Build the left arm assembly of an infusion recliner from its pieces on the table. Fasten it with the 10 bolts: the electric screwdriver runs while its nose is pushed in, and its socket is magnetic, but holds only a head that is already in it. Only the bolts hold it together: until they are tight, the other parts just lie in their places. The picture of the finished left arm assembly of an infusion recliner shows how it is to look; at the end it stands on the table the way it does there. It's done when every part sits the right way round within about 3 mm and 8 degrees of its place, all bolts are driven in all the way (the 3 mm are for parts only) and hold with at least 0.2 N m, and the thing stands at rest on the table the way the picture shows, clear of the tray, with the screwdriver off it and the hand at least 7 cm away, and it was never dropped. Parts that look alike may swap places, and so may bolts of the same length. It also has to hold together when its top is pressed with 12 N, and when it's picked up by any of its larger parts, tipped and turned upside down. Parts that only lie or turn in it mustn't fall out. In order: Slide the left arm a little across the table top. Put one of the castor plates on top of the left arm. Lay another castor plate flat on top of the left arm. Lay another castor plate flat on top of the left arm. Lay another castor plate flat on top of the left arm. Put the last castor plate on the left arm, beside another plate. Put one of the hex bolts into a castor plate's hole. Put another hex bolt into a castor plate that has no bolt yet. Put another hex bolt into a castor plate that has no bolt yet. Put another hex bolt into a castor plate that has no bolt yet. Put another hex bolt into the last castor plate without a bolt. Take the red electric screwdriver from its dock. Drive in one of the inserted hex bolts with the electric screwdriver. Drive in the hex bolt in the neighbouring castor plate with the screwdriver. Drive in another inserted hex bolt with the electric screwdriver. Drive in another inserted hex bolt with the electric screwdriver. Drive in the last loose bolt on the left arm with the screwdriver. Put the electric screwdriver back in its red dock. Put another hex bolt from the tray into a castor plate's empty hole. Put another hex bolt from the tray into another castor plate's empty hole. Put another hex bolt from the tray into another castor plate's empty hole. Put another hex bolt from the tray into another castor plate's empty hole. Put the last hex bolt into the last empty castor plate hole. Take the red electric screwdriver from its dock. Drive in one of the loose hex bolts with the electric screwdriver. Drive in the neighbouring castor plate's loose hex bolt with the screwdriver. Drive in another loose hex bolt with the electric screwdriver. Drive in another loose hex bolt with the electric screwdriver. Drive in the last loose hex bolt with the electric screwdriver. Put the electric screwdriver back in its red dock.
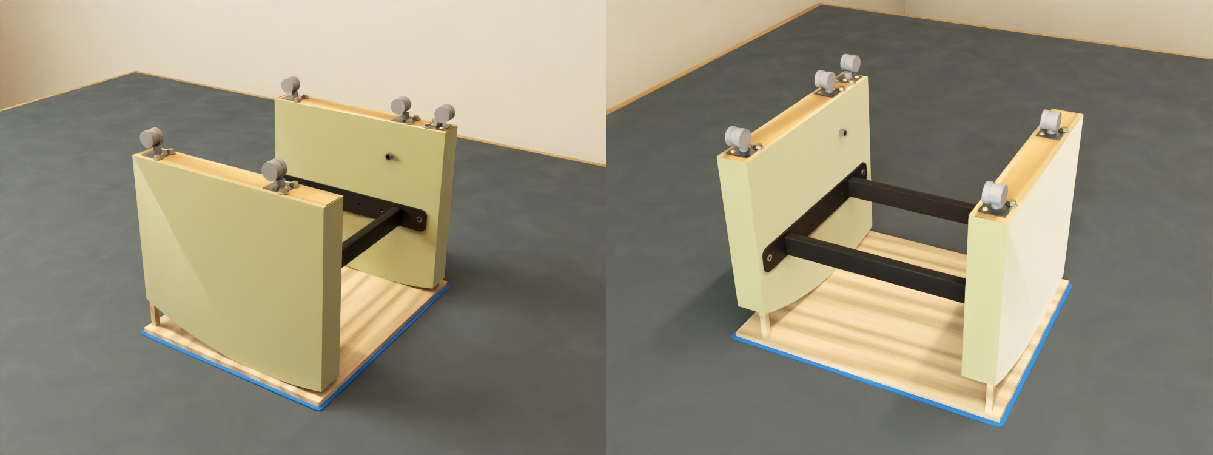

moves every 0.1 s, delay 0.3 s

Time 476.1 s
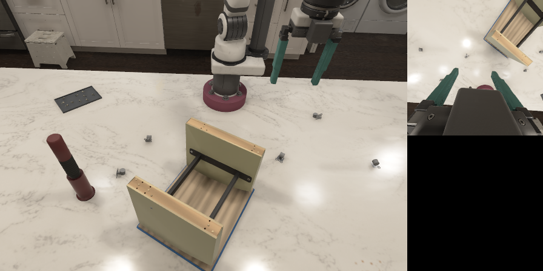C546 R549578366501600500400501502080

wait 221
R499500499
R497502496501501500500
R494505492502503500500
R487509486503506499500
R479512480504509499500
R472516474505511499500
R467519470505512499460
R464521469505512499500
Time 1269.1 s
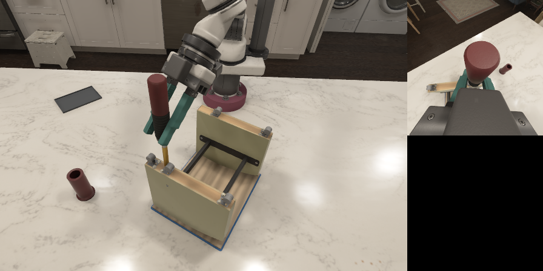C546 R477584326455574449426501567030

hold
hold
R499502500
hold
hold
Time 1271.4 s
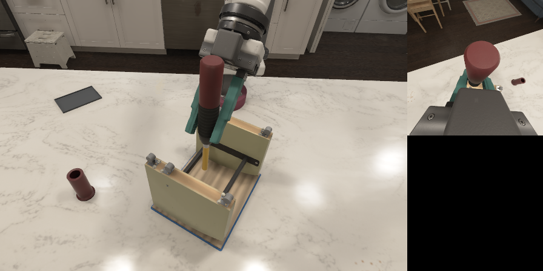C546 R500569312470574440410500544030

R504509498
hold
R500501500
hold
hold
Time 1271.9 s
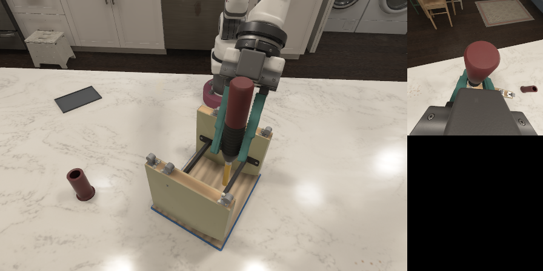C546 R508573307477574437406501535030

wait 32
R500501500
R500503500
R501507501
R501511501
R501513500
R500513500
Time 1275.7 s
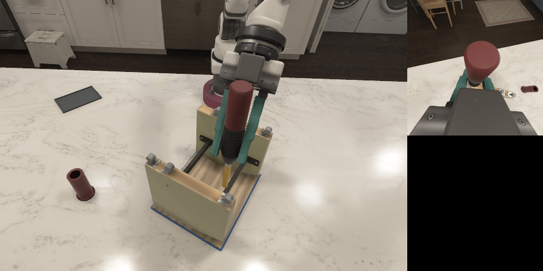C546 R508574307477574437406501535030

R500510501
R500507501
R500504501
hold
R500501501
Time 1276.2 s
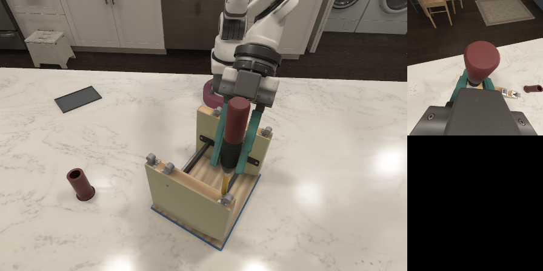C546 R508580307477574437406501535030

hold
R501501501
R501501501
hold
R500501500
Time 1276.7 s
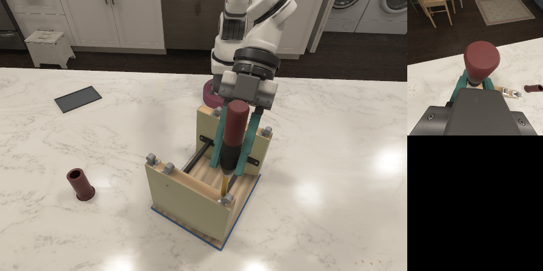C546 R508582307477574437406501535030

hold
hold
hold
hold
hold
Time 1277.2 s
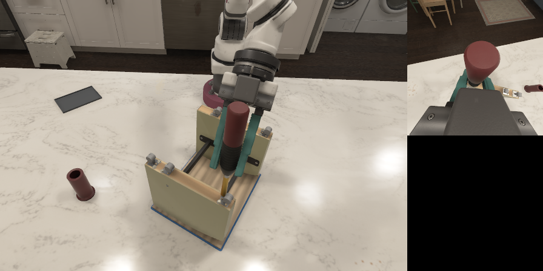C546 R508582307477574437406501535030

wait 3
R500501500
R500502500
R500503500
R500504500
R500504500
R500504500
hold
R500504500
hold
hold
